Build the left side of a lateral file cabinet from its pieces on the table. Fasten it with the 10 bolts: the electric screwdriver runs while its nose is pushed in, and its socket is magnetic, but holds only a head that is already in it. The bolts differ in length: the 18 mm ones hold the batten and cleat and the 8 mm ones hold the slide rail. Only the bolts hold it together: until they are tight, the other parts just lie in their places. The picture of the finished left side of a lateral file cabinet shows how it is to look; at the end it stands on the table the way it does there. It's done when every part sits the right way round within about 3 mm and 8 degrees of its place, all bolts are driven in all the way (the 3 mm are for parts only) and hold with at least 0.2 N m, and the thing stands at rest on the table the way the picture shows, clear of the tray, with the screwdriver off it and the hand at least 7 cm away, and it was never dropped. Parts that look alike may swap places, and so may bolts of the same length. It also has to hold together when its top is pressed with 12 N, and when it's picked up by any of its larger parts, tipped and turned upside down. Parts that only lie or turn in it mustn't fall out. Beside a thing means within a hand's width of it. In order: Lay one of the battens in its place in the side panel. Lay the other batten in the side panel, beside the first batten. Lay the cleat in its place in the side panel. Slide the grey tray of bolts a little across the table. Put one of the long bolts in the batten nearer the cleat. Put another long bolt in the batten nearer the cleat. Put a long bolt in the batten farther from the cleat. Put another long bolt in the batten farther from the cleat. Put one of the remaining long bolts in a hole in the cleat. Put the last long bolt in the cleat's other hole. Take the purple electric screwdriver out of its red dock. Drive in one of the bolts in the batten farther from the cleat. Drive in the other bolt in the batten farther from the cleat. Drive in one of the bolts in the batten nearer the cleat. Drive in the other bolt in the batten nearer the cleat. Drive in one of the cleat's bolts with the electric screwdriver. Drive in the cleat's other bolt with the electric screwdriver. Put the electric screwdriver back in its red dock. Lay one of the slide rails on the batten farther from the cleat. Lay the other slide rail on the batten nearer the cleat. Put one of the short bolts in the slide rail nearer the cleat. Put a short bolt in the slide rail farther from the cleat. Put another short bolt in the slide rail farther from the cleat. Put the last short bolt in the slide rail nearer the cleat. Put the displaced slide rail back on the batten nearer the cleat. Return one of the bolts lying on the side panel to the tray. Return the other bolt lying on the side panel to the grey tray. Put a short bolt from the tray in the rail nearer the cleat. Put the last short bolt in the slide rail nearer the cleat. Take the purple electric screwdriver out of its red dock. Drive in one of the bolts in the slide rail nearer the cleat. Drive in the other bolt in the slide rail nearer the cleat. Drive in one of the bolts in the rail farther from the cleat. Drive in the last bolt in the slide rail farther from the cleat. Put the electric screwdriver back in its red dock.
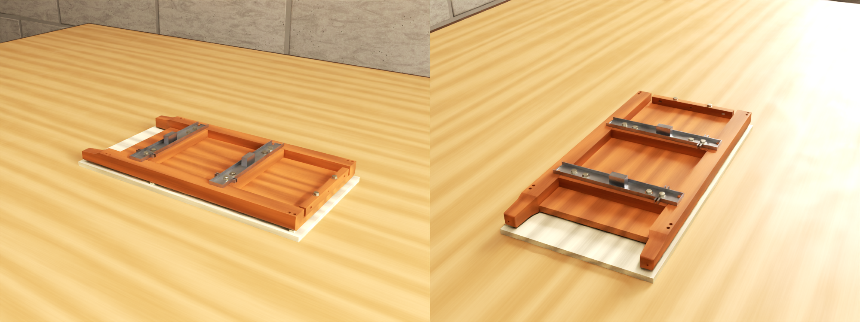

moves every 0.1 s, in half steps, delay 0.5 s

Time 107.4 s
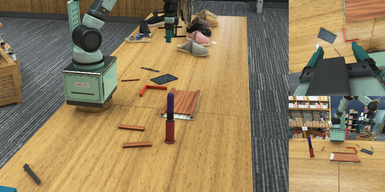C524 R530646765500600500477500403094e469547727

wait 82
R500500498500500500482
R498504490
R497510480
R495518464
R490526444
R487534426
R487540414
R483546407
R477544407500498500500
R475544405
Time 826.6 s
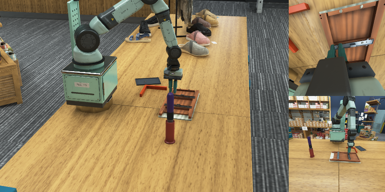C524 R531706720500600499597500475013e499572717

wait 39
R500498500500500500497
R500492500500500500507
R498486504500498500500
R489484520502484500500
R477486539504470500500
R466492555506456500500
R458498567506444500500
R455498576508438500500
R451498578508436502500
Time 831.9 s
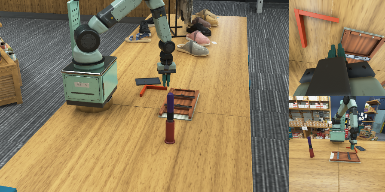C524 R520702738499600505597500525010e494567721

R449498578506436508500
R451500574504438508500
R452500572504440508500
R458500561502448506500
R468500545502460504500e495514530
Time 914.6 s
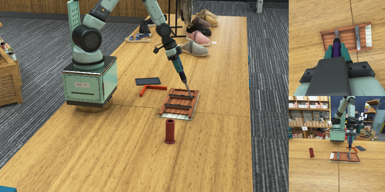C524 R540673715539592491475501403027e474550725

R468480509511500538500
R464488509511500540500
R466496509509500536500
R474504507507500528500
R486512504505500516500
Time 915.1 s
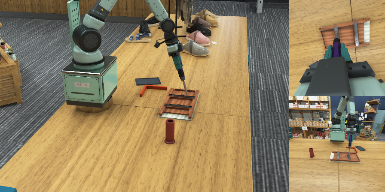C524 R538667716522597495474500403027e473547718

R496512502
R498508500
R500502500
hold
hold
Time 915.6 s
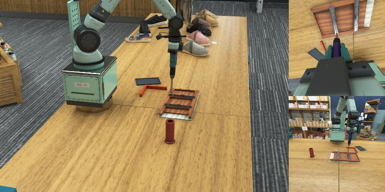C524 R530667717494600502474500403027e478549714

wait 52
R502500500
R504504500
R504504500
R506500500
R508498500
R508498498
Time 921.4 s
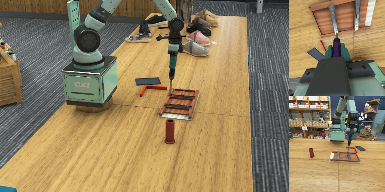C524 R530669717494600502474500403027e479550714

hold
hold
R498498500
R496498500
R496494502
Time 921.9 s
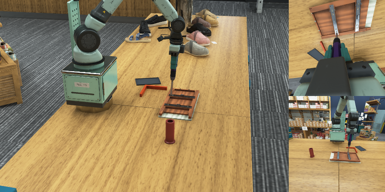C524 R532669717494600502474500403027e480551714

R500492502
R504492498
R508496496
R508500498
R506502498
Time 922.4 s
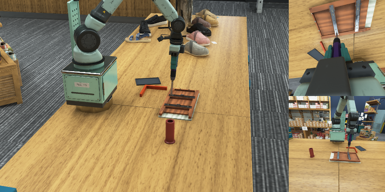C524 R532669717494600502474500403027e480551714

R504502498
R502502500
R502502500
R504502498
hold
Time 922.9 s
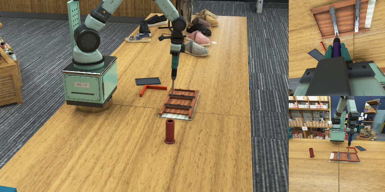C524 R533668717494600502474500403027e480551714

R504500500
R506502498500500504500
R512502496502500506500
R524506493505500516500
R536508491507500524500
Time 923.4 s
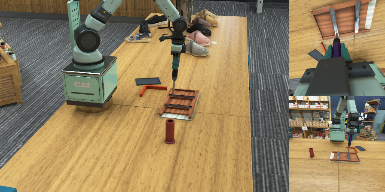C524 R534669717494600502474501403027e481552713

R542512489507500528500
R540512489509500528500
R532512491507500522500
R522508493505500516500
R512504498
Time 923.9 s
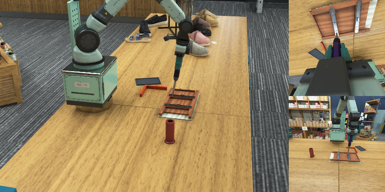C524 R539670715481598505474500403027e489559711

R502500500
R484494505496500488500
R466488509493500474500
R454488512491500468500
R450488512491500466500
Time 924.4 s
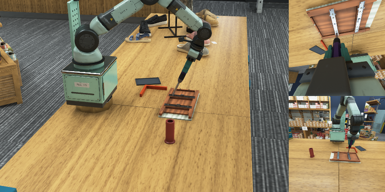C524 R546673713463592511474501403027e501573708

R448492514491500466500
R448496514491500466500
R468498509493498480500
hold
hold
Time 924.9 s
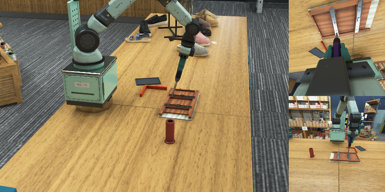C524 R538670716485599505474501403027e487556712

R500500500
hold
hold
hold
R500502500
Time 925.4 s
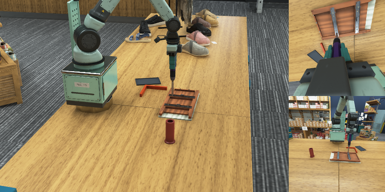C524 R531669717502600500475501403027e477549714

R500508500
R498510500
R498510500
hold
hold
